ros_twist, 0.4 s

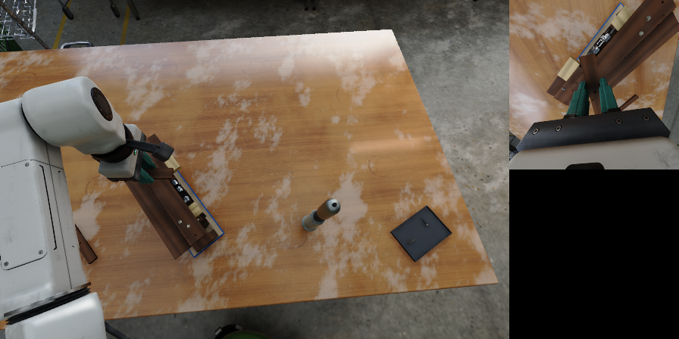R 591 503 221, 0 1 -100, -93 -36 0, 23. Base. Head 20 68. Camera 496 215 706, 35 13 -93, 34 -94 0

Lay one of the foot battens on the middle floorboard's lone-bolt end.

twist: {linear: {x: 0.069, y: 0.072, z: -0.037}, angular: {x: 0.00, y: 0.00, z: 1.31}}
gripper: {position: 0.000}
cmd_vel: {linear: {x: 0.000, y: 0.000}, angular: {z: 0.000}}
head: {pan: 0.00, tilt: 0.00}
